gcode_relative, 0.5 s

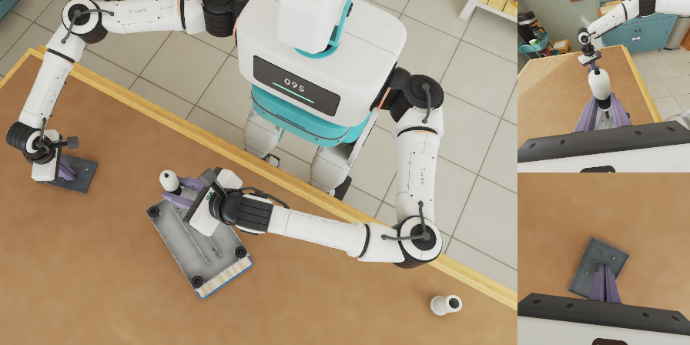R 511 -496 15, 0 0 -100, 85 52 0, 2. L 449 -133 274, 0 -79 -62, -100 0 -1, 29. Base. Camera 624 176 1220, -30 -16 -94, -49 87 0

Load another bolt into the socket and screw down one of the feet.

T1 G91 G1 X-1.8 Y3.1 Z24.0 A0.2 B0.2 C-1.8 S0.0
T2 G91 G1 X-0.1 Y0.6 Z-3.6 A0.3 B0.1 C0.0 S0.0
